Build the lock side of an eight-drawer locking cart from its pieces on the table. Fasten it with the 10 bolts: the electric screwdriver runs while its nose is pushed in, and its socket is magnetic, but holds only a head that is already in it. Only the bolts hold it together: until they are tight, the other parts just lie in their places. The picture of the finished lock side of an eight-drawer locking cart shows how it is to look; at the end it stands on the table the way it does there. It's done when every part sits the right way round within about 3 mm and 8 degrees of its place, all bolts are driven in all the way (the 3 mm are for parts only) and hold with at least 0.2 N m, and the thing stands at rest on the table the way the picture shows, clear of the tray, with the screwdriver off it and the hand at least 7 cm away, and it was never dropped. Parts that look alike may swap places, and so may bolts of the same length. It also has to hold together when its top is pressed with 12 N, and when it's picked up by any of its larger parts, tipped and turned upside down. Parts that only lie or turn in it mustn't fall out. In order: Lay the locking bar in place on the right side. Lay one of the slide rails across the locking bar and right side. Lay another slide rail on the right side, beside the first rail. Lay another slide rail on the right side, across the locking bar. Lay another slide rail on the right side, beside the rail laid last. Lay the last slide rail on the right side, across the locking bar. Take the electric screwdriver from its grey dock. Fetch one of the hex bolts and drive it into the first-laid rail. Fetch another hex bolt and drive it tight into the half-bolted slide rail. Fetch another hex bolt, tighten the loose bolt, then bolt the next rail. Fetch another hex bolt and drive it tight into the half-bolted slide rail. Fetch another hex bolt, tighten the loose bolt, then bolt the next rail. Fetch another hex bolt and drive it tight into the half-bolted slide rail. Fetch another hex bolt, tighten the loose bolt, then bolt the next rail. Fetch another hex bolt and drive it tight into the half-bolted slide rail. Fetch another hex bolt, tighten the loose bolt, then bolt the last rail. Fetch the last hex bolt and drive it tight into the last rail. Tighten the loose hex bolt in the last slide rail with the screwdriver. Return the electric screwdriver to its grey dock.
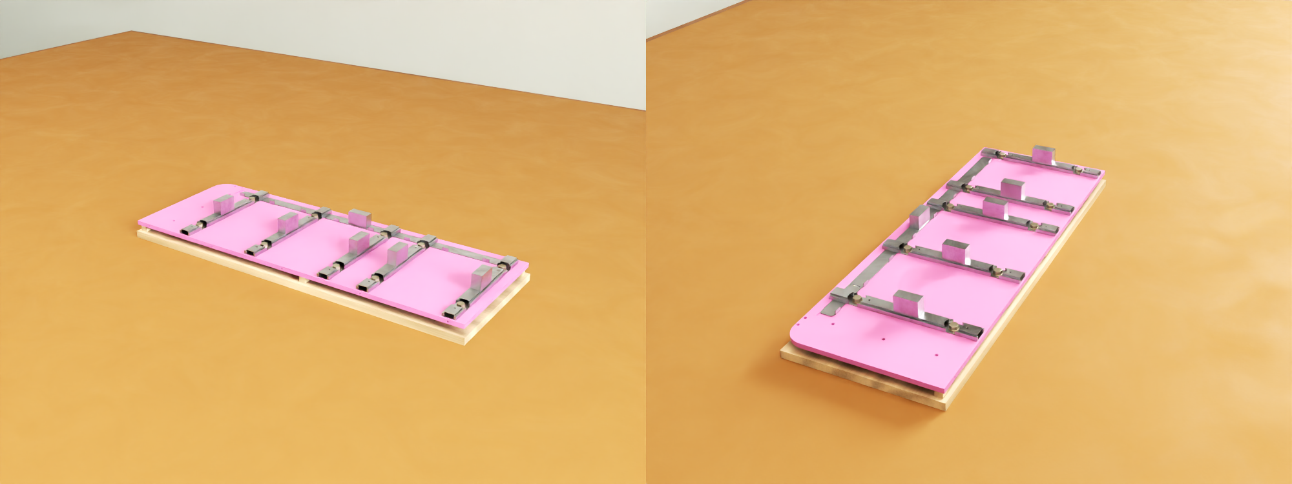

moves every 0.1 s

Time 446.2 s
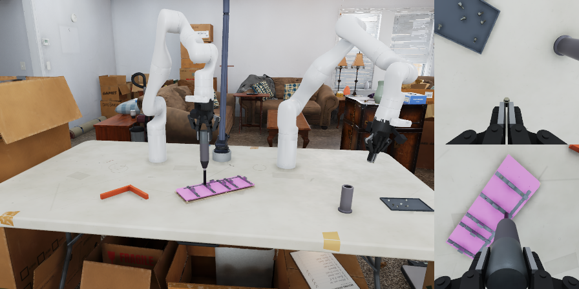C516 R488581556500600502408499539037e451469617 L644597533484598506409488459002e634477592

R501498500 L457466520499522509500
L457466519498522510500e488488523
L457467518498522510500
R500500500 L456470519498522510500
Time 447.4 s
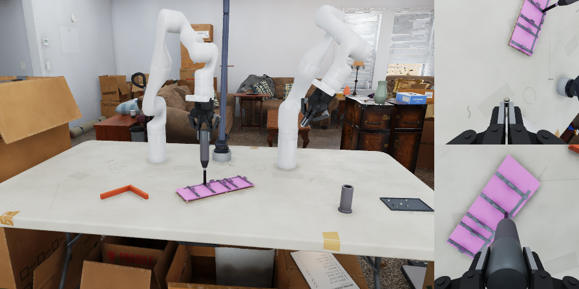C516 R488581556500600501408499539037e451469617 L581567555455587520436453560002e619466612

L447507506491522514500
L446513504491522514500
L446518503490521514500
L448524500489520514500
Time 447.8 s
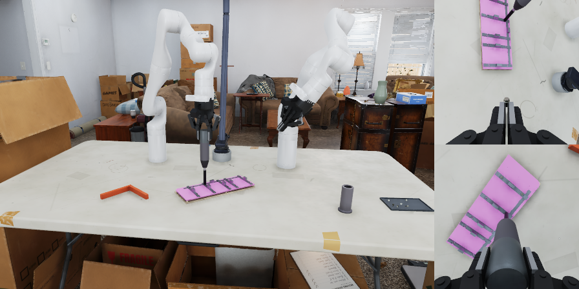C516 R488581556500600501408499539037e451469617 L559573557446580525467453582002e627470604

L450528498489518513500
L454532495489516513500
L457535492489515512500
L459537490489514511500
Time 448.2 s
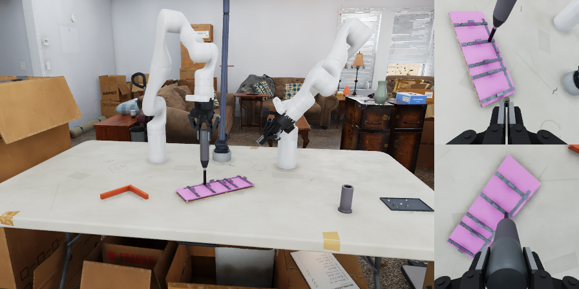C516 R488581556500600501408499539037e451469617 L540587555439574528497463593002e636482583

L458538490489514511500
L458538490489513511500
L458538490489512511500
L459536491489512511500
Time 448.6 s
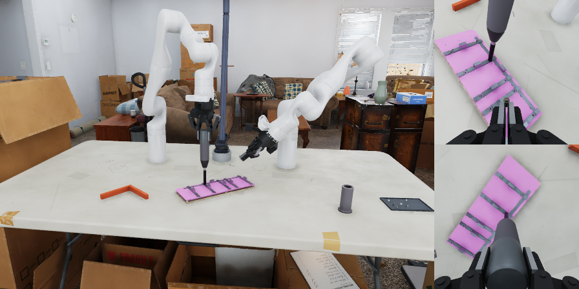C516 R488581556500600501408499539037e451469617 L523603552433568530520478595002e636501557

L460535492489511511500
L463533494490510510500
L466532495491508508500
L470530495492506506500
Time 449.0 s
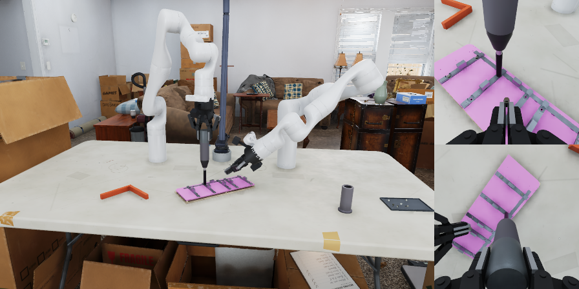C516 R488581556500600501408499539037e451469617 L508616550429563532536494593002e631521540

L474527498494505505500
L480524500496503503500
L484521503
L489517504
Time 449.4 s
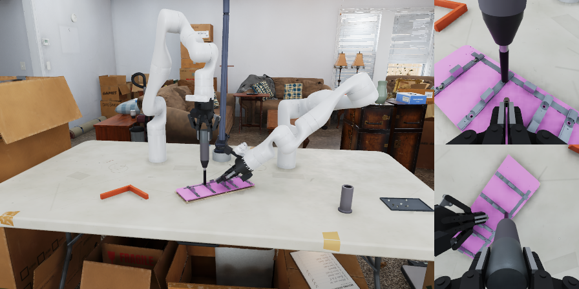C516 R488581556500600501408499539037e451469617 L500625551428561532540499591002e624533532

L494512503
L498509501
L499507501
L500505500
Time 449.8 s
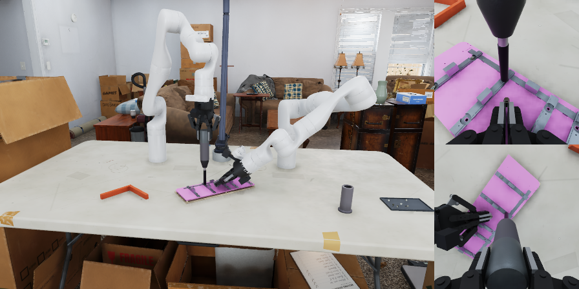C516 R488581556500600501408499539037e451469617 L499628551428561532540500592002e622535530

hold
hold
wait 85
R500499500
R500495500
